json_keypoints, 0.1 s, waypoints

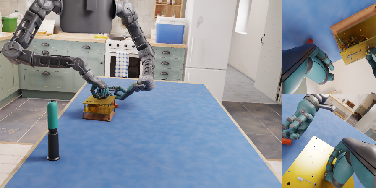R 395 -37 89, -1 4 -100, 61 79 2, 0, tips 18 37 107, 19 54 108, 6 45 62, -10 43 56. L 305 57 111, -43 -87 25, 21 17 96, 7, tips 15 -36 124, 24 -57 125, 6 -58 125, -10 -40 66. Base. Camera 1781 -575 567, -84 47 -28, 48 88 6
{"right": {"points": [396.8, -41.7, 209.1, 389.1, -45.1, 89.0, 401.3, -29.3, 89.4], "thumb": [17.8, 36.7, 106.5], "index": [19.3, 53.8, 107.9], "middle": [6.3, 45.5, 62.5], "ring": [-9.9, 43.4, 55.8]}, "left": {"points": [356.5, 161.1, 81.8, 307.6, 59.1, 124.2, 302.0, 54.6, 98.4], "thumb": [14.7, -35.7, 124.2], "index": [23.9, -57.4, 125.1], "middle": [6.3, -57.7, 125.4], "ring": [-9.9, -40.0, 65.6]}, "base": [0.0, 0.0, 0.000]}

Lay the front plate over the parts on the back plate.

{"right": {"points": [397.0, -41.0, 210.9, 389.4, -45.1, 90.8, 401.7, -29.0, 91.1], "thumb": [20.5, 56.6, 91.8], "index": [23.2, 34.9, 92.0], "middle": [6.3, 45.0, 63.4], "ring": [-9.9, 43.5, 55.8]}, "left": {"points": [356.7, 161.1, 81.9, 307.8, 59.1, 123.7, 302.4, 54.8, 99.0], "thumb": [14.6, -35.8, 124.2], "index": [23.8, -56.9, 125.3], "middle": [6.3, -57.8, 125.3], "ring": [-9.9, -39.8, 65.8]}, "base": [-0.1, 0.2, 0.000]}
